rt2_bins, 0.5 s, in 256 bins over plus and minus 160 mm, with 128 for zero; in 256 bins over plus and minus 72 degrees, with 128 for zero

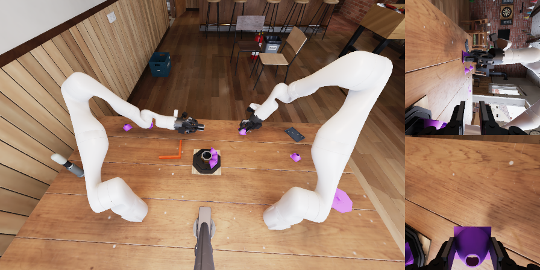R 540 -230 97, 1 42 -91, 27 -88 -40, 45. L 486 48 163, 0 -98 -17, 0 -17 98, 18. Camera -85 4 819, 62 3 -79, 5 -100 0

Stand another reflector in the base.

0 115 166 141 150 102 158 134 128 128 128 128 128 128 201
